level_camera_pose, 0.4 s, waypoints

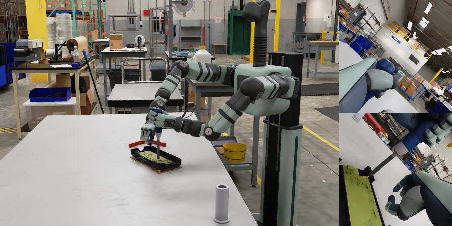R -91 504 1640, -11 95 -30, -31 -32 -90, 4, tips 14 28 91, 15 51 92, 5 37 62, -8 34 56. L -82 354 1613, -70 -17 69, 68 14 72, 0, tips 31 -54 86, 17 -29 64, 4 -27 62, -8 -24 58. Base. Camera 589, 0 22 98, 100 1 0
R477626660489595470469468410004t500500500i500500500m500500500r500500500 L480589653430483569568514572000t500500500i500500500m500500500r500500500 B500500500

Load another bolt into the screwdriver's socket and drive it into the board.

R477626660489595470469468410003i500499500m500500499 L479590653429484569568514572000t498491494i500493478m500490484r498486487
